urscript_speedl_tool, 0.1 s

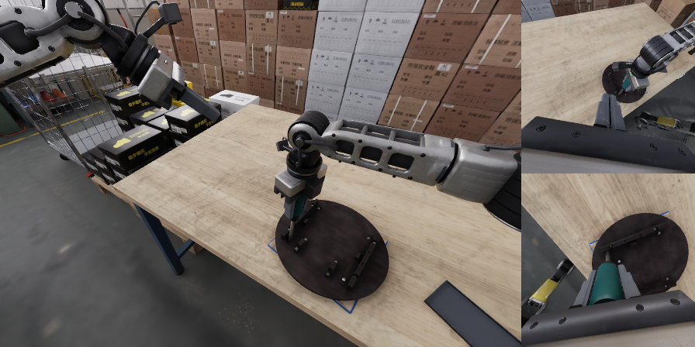R 85 386 328, 0 100 0, 78 0 62, 36. L -94 165 378, 68 71 21, 29 0 -96, 0. Base. Head 11 40. Camera 544, 0 64 77, 100 0 0

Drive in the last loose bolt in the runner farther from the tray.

speedl(in_tool([-0.001, 0.000, 0.003, 0.00, 0.00, 0.00]), a=5) # right
rq_move(194) # right
speedl(in_tool([0.000, 0.000, 0.000, 0.00, 0.00, 0.00]), a=5) # left
rq_move(243) # left
set_base([0.000, 0.000, 0.00])
set_head([0.00, 0.00])
